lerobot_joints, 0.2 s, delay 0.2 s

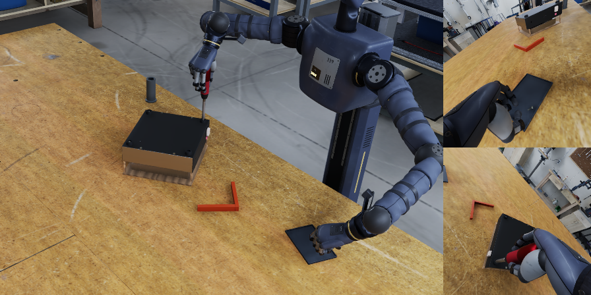R joints 83 52 -63 117 76 -85 36, 504 -172 257, -7 -5 -100, 90 43 -8, 22, tips 16 29 123, 24 66 125, 6 66 124, -11 43 56, -22 42 51. L joints 35 67 -37 65 113 -74 -57, 488 479 29, -20 -20 -96, -73 69 0, 3, tips 18 -34 107, 18 -60 108, 6 -43 74, -10 -40 66, -21 -39 60. Torso joints 625. Base. Camera 1475 1273 1152, -49 -67 -55, -83 56 6
{"right_j1.pos": 82.7, "right_j2.pos": 52.1, "right_j3.pos": -62.9, "right_j4.pos": 116.5, "right_j5.pos": 75.7, "right_j6.pos": -85.1, "right_j7.pos": 35.6, "right_grip.pos": 23, "right_thumb_x.pos": 15.5, "right_thumb_y.pos": 29.4, "right_thumb_z.pos": 123.3, "right_index_x.pos": 23.9, "right_index_y.pos": 66.3, "right_index_z.pos": 124.7, "right_middle_x.pos": 6.2, "right_middle_y.pos": 66.5, "right_middle_z.pos": 123.9, "right_ring_x.pos": -10.5, "right_ring_y.pos": 42.6, "right_ring_z.pos": 55.9, "right_little_x.pos": -21.9, "right_little_y.pos": 41.8, "right_little_z.pos": 50.8, "left_j1.pos": 34.7, "left_j2.pos": 67.2, "left_j3.pos": -36.9, "left_j4.pos": 64.7, "left_j5.pos": 113.0, "left_j6.pos": -74.0, "left_j7.pos": -57.2, "left_grip.pos": 3, "left_thumb_x.pos": 17.9, "left_thumb_y.pos": -34.1, "left_thumb_z.pos": 106.5, "left_index_x.pos": 18.3, "left_index_y.pos": -60.2, "left_index_z.pos": 108.4, "left_middle_x.pos": 6.0, "left_middle_y.pos": -43.5, "left_middle_z.pos": 74.0, "left_ring_x.pos": -9.6, "left_ring_y.pos": -40.3, "left_ring_z.pos": 65.9, "left_little_x.pos": -21.4, "left_little_y.pos": -38.9, "left_little_z.pos": 59.7, "t1.pos": 624.7, "forward.pos": 0.0, "left.pos": 0.0, "turn_left.pos": 0.0}

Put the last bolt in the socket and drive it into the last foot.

{"right_j1.pos": 82.7, "right_j2.pos": 51.7, "right_j3.pos": -63.0, "right_j4.pos": 115.8, "right_j5.pos": 75.7, "right_j6.pos": -85.2, "right_j7.pos": 35.4, "right_grip.pos": 8, "right_thumb_x.pos": 16.7, "right_thumb_y.pos": 47.6, "right_thumb_z.pos": 117.6, "right_index_x.pos": 22.4, "right_index_y.pos": 58.0, "right_index_z.pos": 122.6, "right_middle_x.pos": 5.9, "right_middle_y.pos": 59.3, "right_middle_z.pos": 121.9, "right_ring_x.pos": -10.3, "right_ring_y.pos": 42.4, "right_ring_z.pos": 56.2, "right_little_x.pos": -21.4, "right_little_y.pos": 41.8, "right_little_z.pos": 50.8, "left_j1.pos": 34.7, "left_j2.pos": 67.1, "left_j3.pos": -36.9, "left_j4.pos": 64.6, "left_j5.pos": 113.0, "left_j6.pos": -74.1, "left_j7.pos": -57.2, "left_grip.pos": 3, "left_thumb_x.pos": 17.9, "left_thumb_y.pos": -34.2, "left_thumb_z.pos": 106.5, "left_index_x.pos": 18.3, "left_index_y.pos": -60.4, "left_index_z.pos": 108.2, "left_middle_x.pos": 5.8, "left_middle_y.pos": -43.8, "left_middle_z.pos": 73.8, "left_ring_x.pos": -9.6, "left_ring_y.pos": -40.3, "left_ring_z.pos": 65.9, "left_little_x.pos": -21.3, "left_little_y.pos": -38.7, "left_little_z.pos": 58.9, "t1.pos": 624.8, "forward.pos": 0.0, "left.pos": 0.0, "turn_left.pos": 0.0}
